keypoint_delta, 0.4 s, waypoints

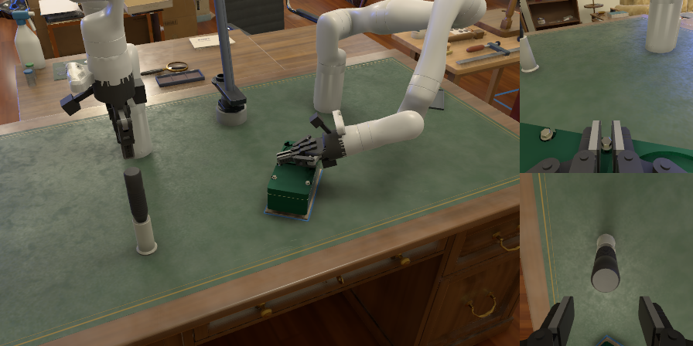R -267 527 805, 0 100 0, -40 0 91, 54. L 71 722 1029, -95 30 0, 2 5 100, 8. Camera 829, 0 60 80, 100 0 0

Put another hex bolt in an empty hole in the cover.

R500500500 L500501500500501508500500492
